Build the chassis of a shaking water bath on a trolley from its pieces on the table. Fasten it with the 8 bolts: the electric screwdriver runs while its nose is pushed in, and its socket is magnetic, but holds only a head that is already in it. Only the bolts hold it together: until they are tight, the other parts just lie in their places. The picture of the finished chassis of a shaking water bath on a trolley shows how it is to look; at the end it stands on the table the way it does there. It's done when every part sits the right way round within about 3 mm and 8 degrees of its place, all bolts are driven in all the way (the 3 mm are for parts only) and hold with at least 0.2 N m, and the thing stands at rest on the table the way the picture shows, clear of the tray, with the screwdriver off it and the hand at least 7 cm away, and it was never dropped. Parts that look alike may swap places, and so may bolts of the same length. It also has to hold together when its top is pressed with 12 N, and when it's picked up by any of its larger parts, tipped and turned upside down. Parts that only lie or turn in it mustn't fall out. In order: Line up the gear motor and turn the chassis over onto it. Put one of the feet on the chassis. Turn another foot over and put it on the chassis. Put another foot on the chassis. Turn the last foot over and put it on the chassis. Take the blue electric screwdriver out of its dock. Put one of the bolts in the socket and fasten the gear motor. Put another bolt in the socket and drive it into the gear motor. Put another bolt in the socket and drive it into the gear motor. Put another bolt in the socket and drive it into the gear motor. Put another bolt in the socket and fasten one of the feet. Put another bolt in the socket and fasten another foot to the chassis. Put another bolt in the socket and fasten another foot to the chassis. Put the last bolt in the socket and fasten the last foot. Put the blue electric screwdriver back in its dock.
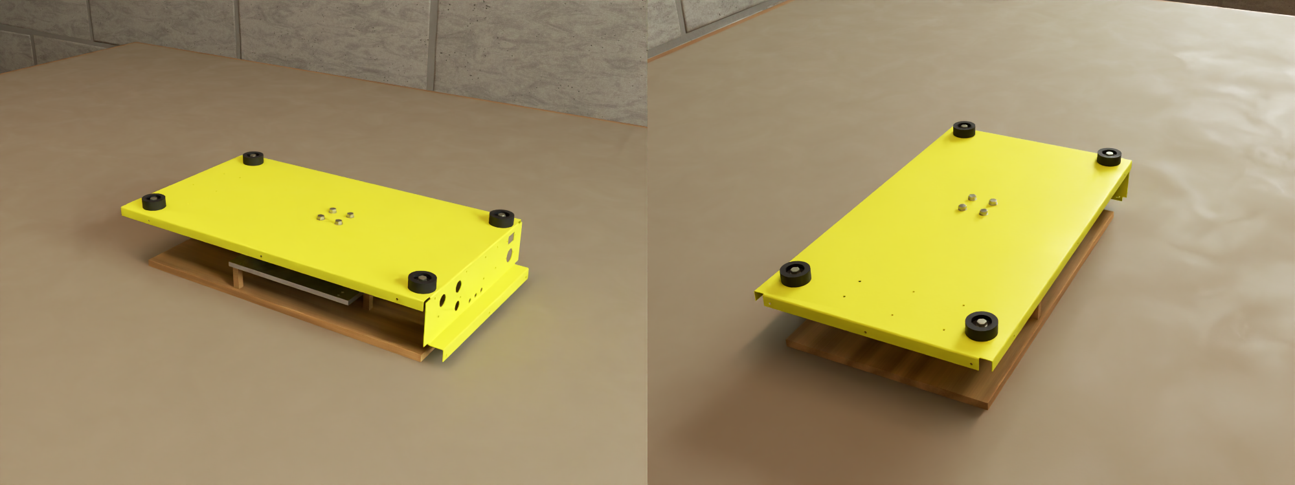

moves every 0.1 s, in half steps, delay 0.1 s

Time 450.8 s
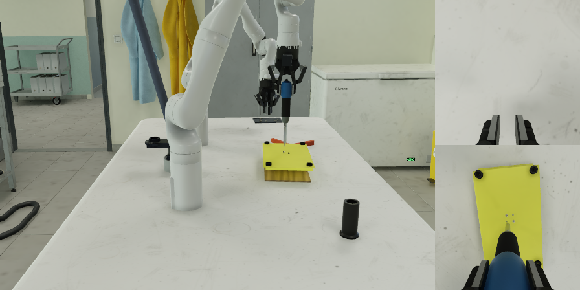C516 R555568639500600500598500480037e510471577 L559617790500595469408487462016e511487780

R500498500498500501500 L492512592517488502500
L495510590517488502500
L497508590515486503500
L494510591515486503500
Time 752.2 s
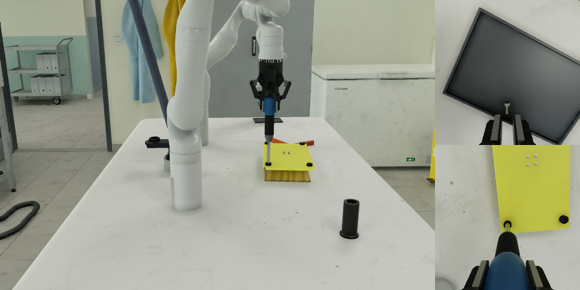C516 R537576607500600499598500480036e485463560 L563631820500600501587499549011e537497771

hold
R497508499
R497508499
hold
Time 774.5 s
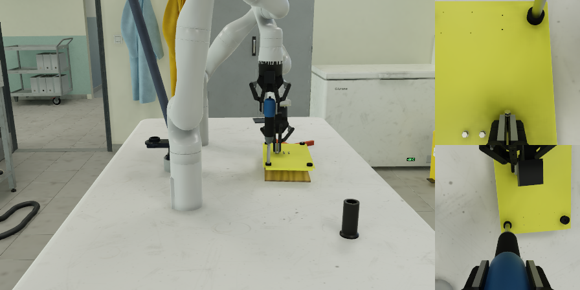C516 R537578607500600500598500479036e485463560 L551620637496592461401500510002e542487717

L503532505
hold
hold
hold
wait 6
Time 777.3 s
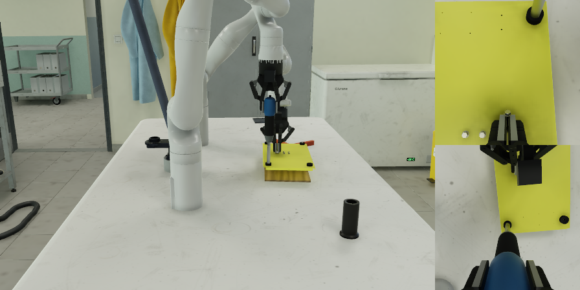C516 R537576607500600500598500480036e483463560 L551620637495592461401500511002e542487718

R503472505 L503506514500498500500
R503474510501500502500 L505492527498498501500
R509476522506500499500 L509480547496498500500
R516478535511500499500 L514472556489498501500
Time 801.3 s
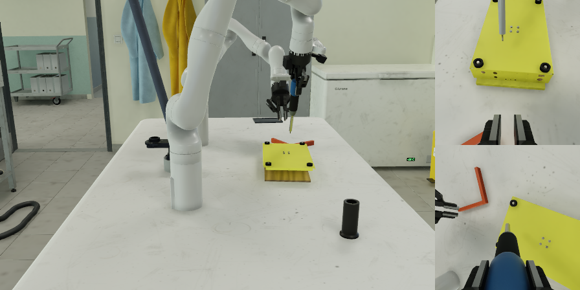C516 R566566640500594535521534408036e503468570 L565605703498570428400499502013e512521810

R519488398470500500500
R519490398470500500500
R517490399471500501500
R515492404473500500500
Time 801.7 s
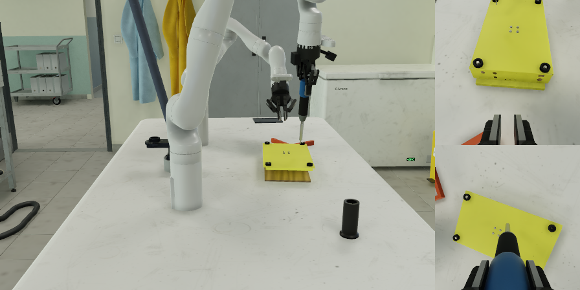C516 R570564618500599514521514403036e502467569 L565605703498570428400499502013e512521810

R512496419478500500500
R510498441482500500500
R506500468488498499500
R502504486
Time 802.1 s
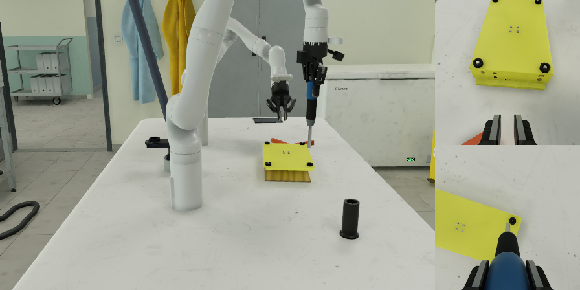C516 R572564605499600501521501402036e503468569 L565605703498570428400499502013e512521810

R500506496498500501500
hold
hold
R501498502
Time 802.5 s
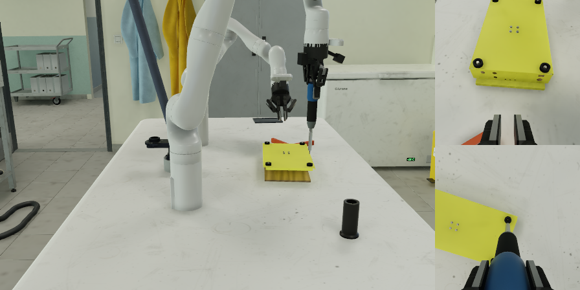C516 R572565604499600500521500402036e503468569 L565605703498570428400499502013e512521810

hold
hold
hold
hold
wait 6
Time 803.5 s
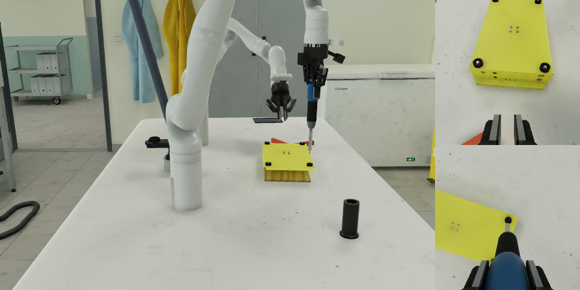C516 R572565604499600500521501402036e503468569 L565605703498570428400499502013e512521810

hold
hold
hold
hold
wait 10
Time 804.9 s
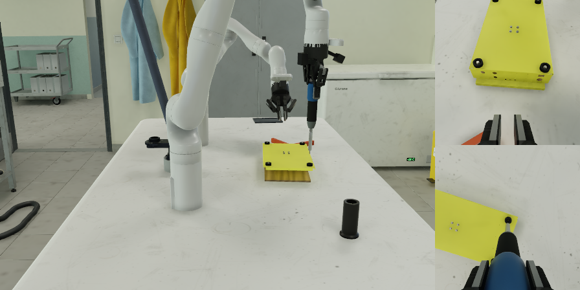C516 R572565604499600500521501402036e503468569 L565605703498570428400499502013e512521810

hold
hold
hold
hold
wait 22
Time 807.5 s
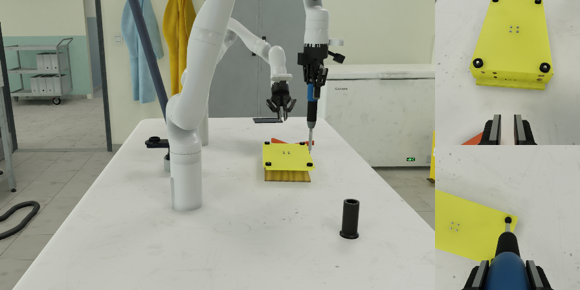C516 R572565604499600500521501402036e503468569 L565605703498570428400499502013e512521810

hold
hold
hold
hold
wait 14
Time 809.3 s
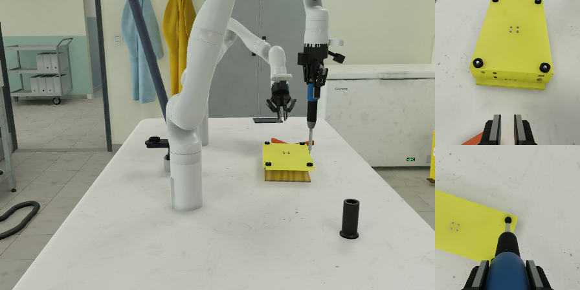C516 R572565604499600500521501402036e503468569 L565605703498570428400499502013e512521810

hold
hold
hold
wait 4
R500508500
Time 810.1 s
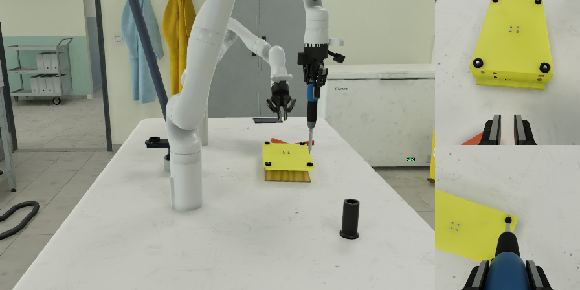C516 R572565604499600500521501402036e503468569 L565605703498570428400499502013e512521810

R499522498
R498532496
R501532497
R502526499
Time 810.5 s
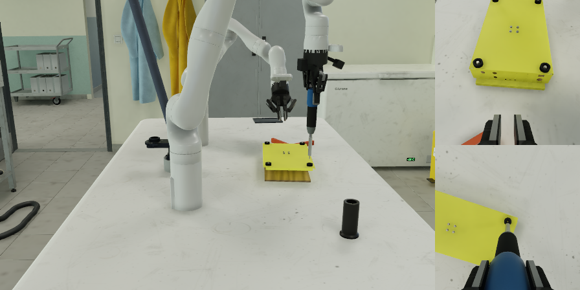C516 R572571604499600500521501402036e504468570 L565605703498570428400499502013e512521810

R500516500
R500504500499500498500
R500500500
hold
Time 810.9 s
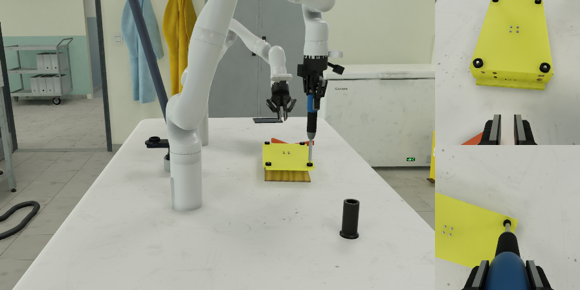C516 R572574604500600500521500402036e505468570 L565605703498570428400499502013e512521810

hold
R500500500
hold
R500502500
R500502500
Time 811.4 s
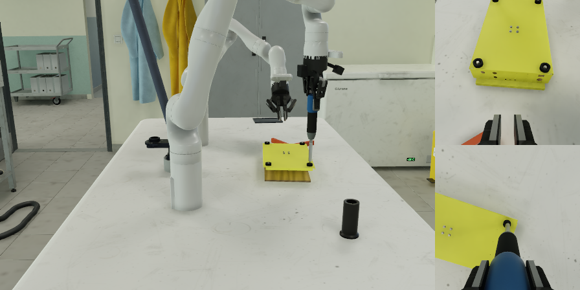C516 R572574604500600500521500402036e505469570 L565605703498570428400499502013e512521810

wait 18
R502498499
R500494500
R499496503
R498496505
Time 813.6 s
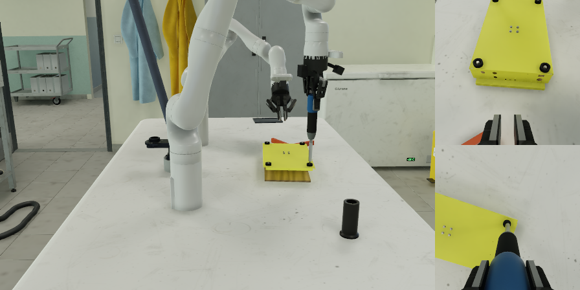C516 R572574604499600500521500402036e505469570 L565605703498570428400499502013e512521810

R497496504
hold
R500498500
hold
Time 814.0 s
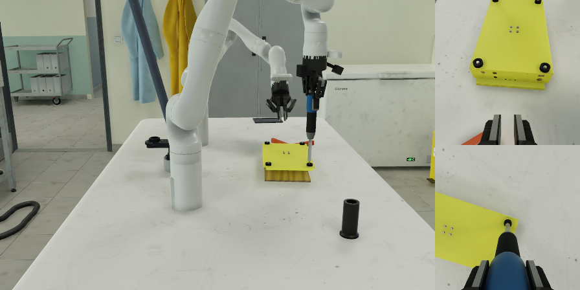C516 R572574605500600500521500402036e505468570 L565605703498570428400499502013e512521810

hold
R500500500
R500502500
R500504500
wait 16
R500502500
R501498497
R501496497
R502496499
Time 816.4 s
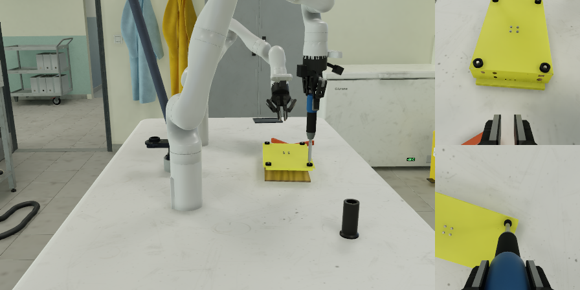C516 R572574604499600500521500402036e505468570 L565605703498570428400499502013e512521810

R500494500
hold
hold
R500498500
R500500500
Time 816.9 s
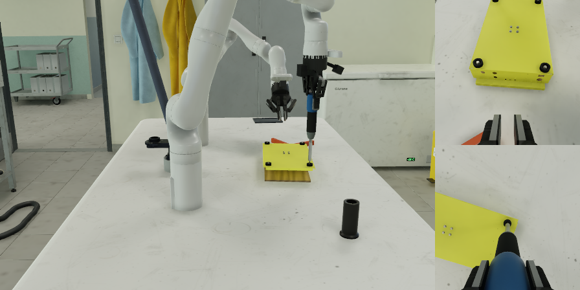C516 R572574604500600500521500402036e505468570 L565605703498570428400499502013e512521810

R500502500
R500502500
R500504500
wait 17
R500502500
R500498500
R502496499
R501496502
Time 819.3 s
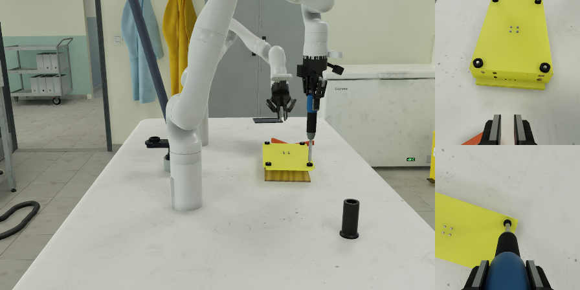C516 R572574604499600500521500402036e505469570 L565605703498570428400499502013e512521810

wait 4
R500498500
hold
R500500500
R500502500
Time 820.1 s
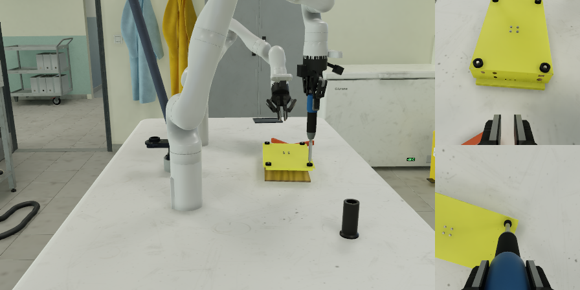C516 R572574605500600500521500402036e505469570 L565605703498570428400499502013e512521810

R500502500
hold
hold
hold
hold
R500498500
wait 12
R498498496
R498500496
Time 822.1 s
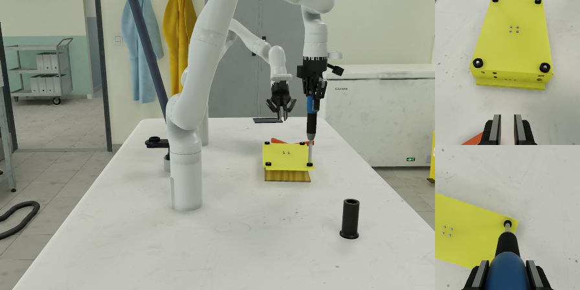C516 R572575604500600500521500402036e505469570 L565605703498570428400499502013e512521810

R499502498
R498502501
hold
hold
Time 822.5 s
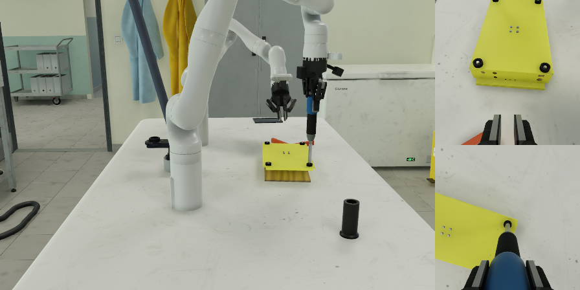C516 R572575604500600500521500402036e505469570 L565605703498570428400499502013e512521810

R500498500
R500500500
R500502500
R499502498
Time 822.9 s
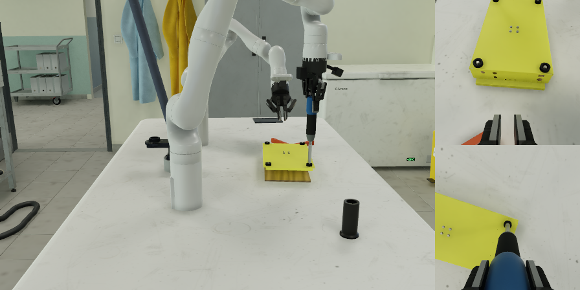C516 R572576604500600500521500402036e505469570 L565605703498570428400499502013e512521810

hold
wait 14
R500502500
R500504500
R500508500
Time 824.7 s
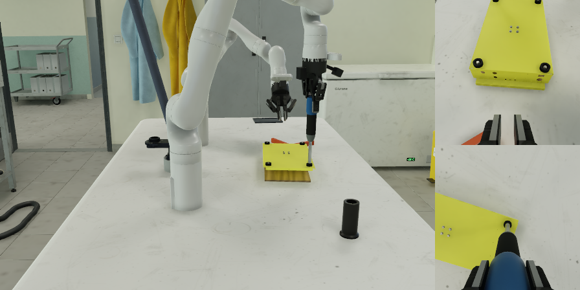C516 R572576604500600500521500402036e505468570 L565605703498570428400499502013e512521810

hold
R498508501
R497508499
R497510499
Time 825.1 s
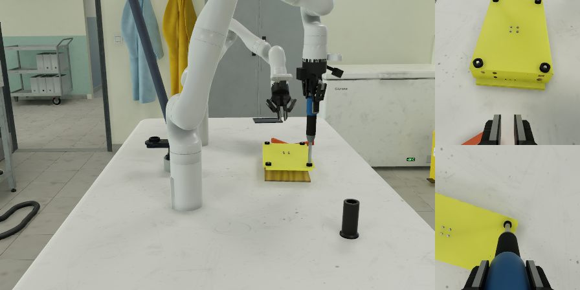C516 R572576604500600500521500402036e505468570 L565605703498570428400499502013e512521810

hold
hold
R497510499
R497512499
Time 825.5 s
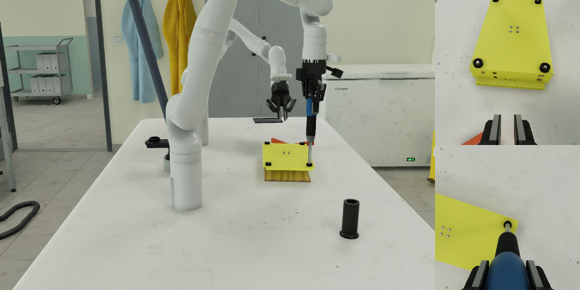C516 R571577604500600500521500402036e505468570 L565605703498570428400499502013e512521810

hold
hold
R497512499
hold
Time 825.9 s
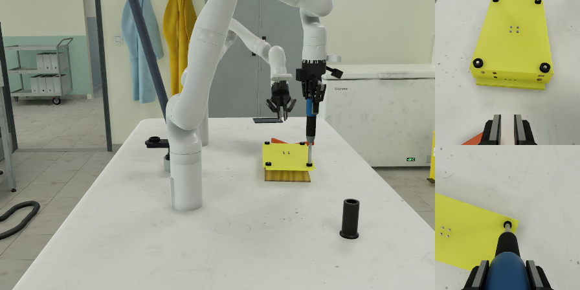C516 R571577604500600500521500402036e505468570 L565605703498570428400499502013e512521810

hold
hold
hold
hold
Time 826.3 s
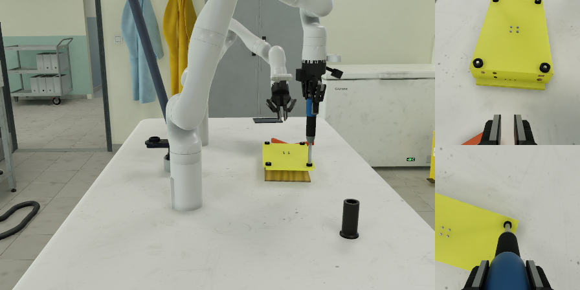C516 R571577604500600500521500402036e505468570 L565605703498570428400499502013e512521810

hold
R497512499
hold
hold
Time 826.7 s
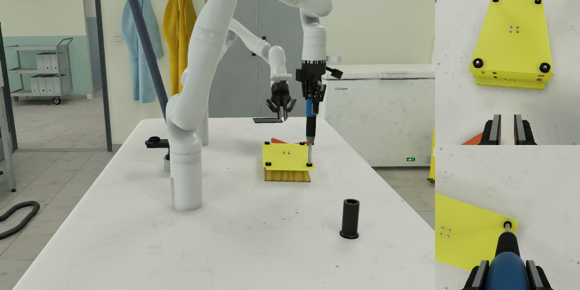C516 R571577604500600500521500402036e505468570 L565605703498570428400499502013e512521810

hold
hold
R497512499
hold
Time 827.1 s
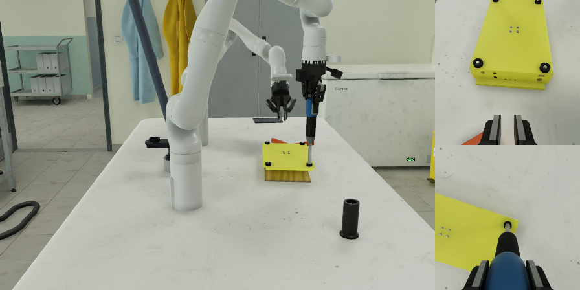C516 R571577604500600500521500402036e505468570 L565605703498570428400499502013e512521810

hold
hold
L499500494502500499500
L501500484
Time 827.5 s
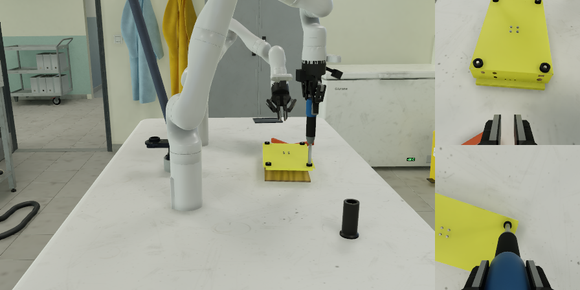C516 R571577604500600500521500402036e505468570 L565605703498570428400499502013e512520810

R497512499 L501502468506502499500
L503508453509502500500
L502510440511502499500
L504510435511500499500
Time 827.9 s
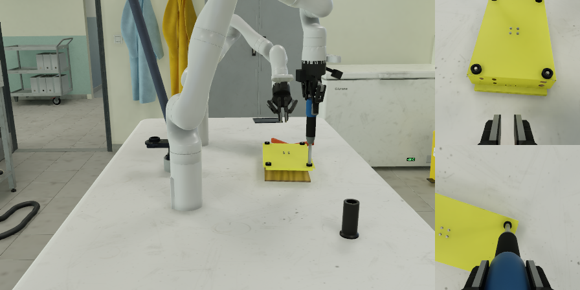C516 R571577604500600500521500402036e505468570 L566606694497573432400499504013e521514802

L501508429512502498500
L502506427512502498500
L503506424512502498500
L504506426515502499500
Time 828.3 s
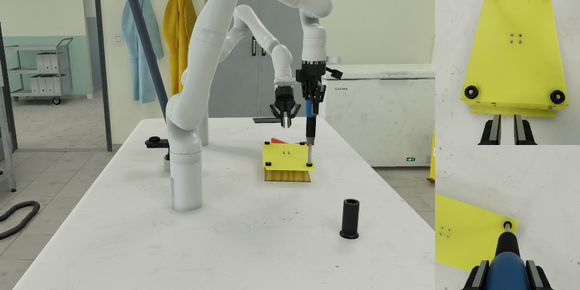C516 R571578604500600500521500402036e505469570 L566608679497579439400500505013e534504783

L506506425515502499500
L506508425512502498500
R499512498 L502508427512502498500
L502506431512502498500
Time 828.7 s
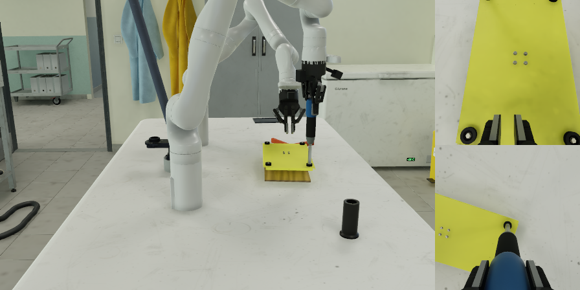C516 R571578604500600500521500402036e505469570 L567610662496585447400500507013e543496759

L501506429512502498500
L501510425512502498500
L500512426512504498500
L504514435512502498500
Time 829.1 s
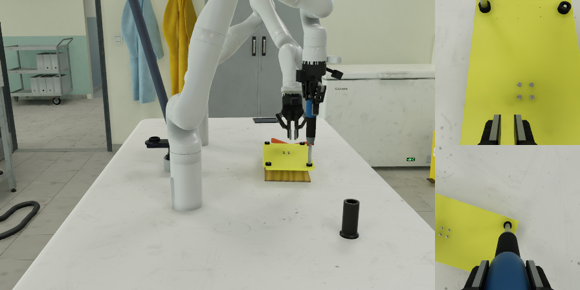C516 R571578604500600500521500402036e505469570 L567612646495589455400499509013e547492737

L504520448511502499500
L504526464
R497512499 L501528481502500499500
L499524494502500499500
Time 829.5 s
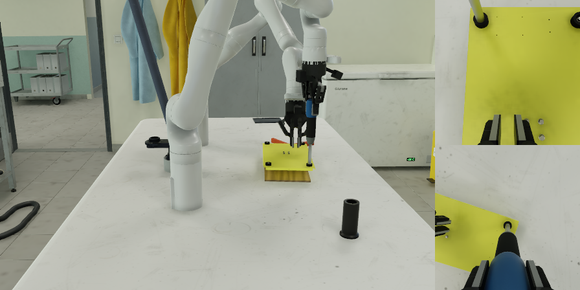C516 R571578604500600500522500402036e505469570 L568617636495592461401499511013e551495725

L497520499
L501516502
L501510502
L501508502
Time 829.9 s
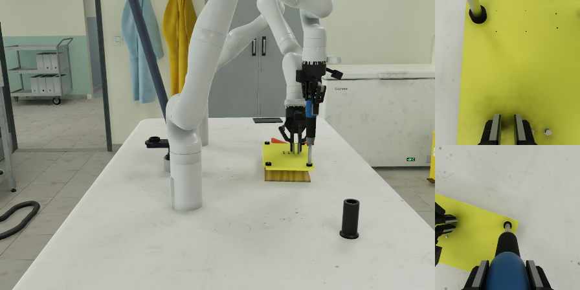C516 R571578604500600500521500402036e505469570 L568620636495592462401499511013e552496723

hold
hold
hold
hold
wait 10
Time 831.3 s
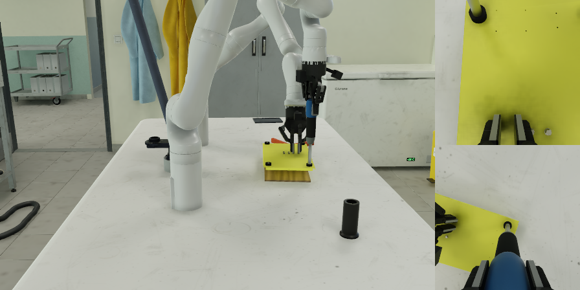C516 R571578604500600500521500402036e505469570 L568620636495592462401500511013e552495723

hold
hold
hold
hold
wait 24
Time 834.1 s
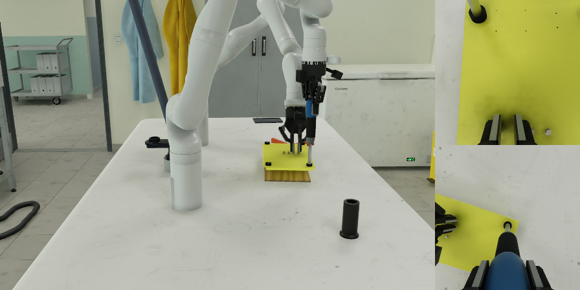C516 R571578604500600500521500402036e505469570 L568620636495592462401500511013e552496723

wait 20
R497514499
hold
R497512499
R499508498
R499504498
R502498499
R502492499 L501506502
R502486499 L499500503
R501476497 L500488504
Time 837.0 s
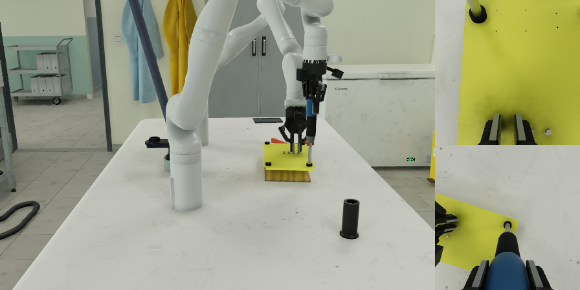C516 R572577604500600500521500402036e505469570 L568620636495592462401499511013e552495723

R503464492 L501472506498500501500
R504466478 L501458506496500500540
R506474459 L496454513493500499540
R507480440 L491454518489500501540
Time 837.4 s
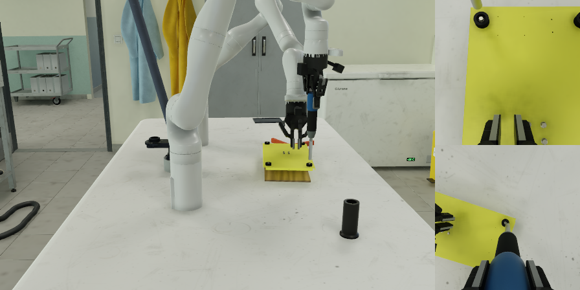C516 R572571600500600500521500402036e503468568 L568614637495591460401500511013e548492729

R504486426 L492454520486500503540
R505488414500498500500 L489456522484500504540
R505490414 L488458524483500502534
R503492415 L489460526485500501500
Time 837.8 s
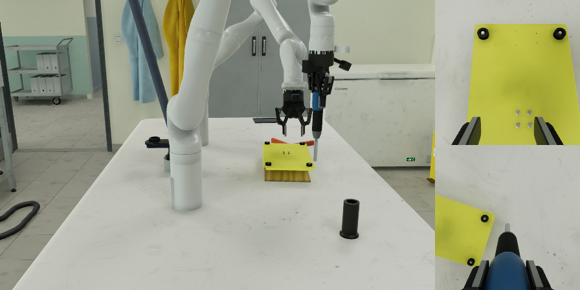C516 R573568584500600500522500402036e500466563 L565604642495587451401500510053e544491744

R502492413 L491462525485500501500
R506490411498500501500 L491460525483500502500
R509488409 L490458528482500505500
R511488409 L490458528482502505500
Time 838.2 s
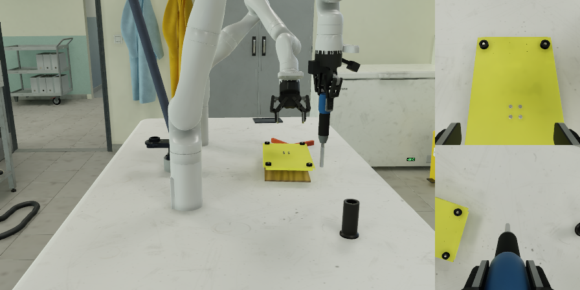C516 R574567565499600500522500403036e498466559 L563595648495580441400501510085e539493760

R506492409 L490464523486502503500
R504492412500498500500 L490474516488500502500
R506492413 L494482510492500502500
R507490410 L499490507
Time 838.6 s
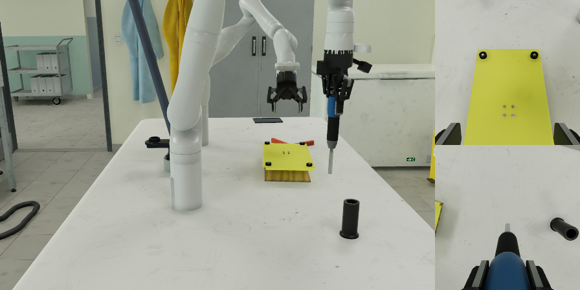C516 R575565546499600500523500403036e500466554 L561588652493574433401500510085e535496771

R506492400
R506490400 L500500500498500501500
R507494401
R507492415
